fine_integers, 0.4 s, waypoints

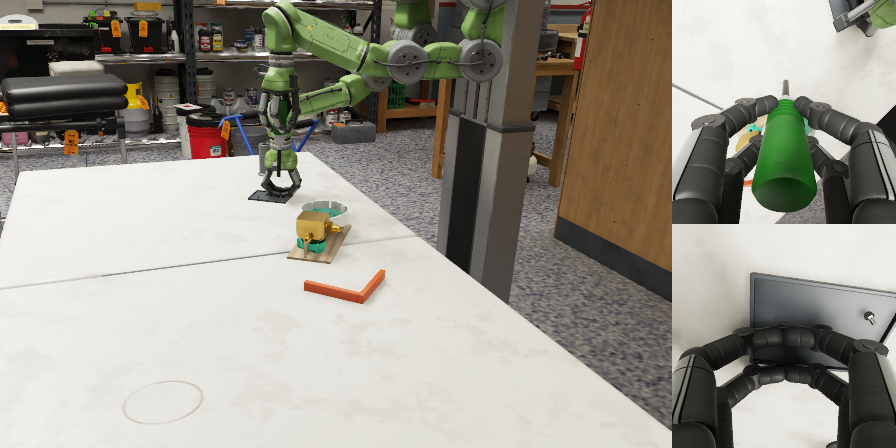R 458 -170 762, -4 -8 -100, 90 -44 0, 0, tips 18 -7 130, 18 6 130, -18 6 130, -18 -6 130. L 523 35 1015, 2 -2 -100, -87 -49 -1, 12, tips 18 15 145, 18 -13 145, -18 -5 145, -18 6 146. Base. Camera 950 1489 1355, -35 -86 -37, -93 36 3
45811,-16995,76192,26234,16427,-1110,0,1831,-704,13033,1842,634,13046,-1842,608,12955,-1842,-562,12951,52288,3528,101466,27060,-15811,394,1229,1846,1545,14487,1842,-1284,14546,-1842,-513,14524,-1842,630,14627,0,0,0

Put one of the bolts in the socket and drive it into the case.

45706,-17003,77382,26241,16434,-1160,0,1831,-253,12726,1842,-218,12591,-1842,-46,12606,-1842,85,12599,52294,3526,101543,27060,-15812,399,0,1749,-240,13608,2142,1817,12566,-1542,1081,13795,-1542,-1968,13026,3,13,2
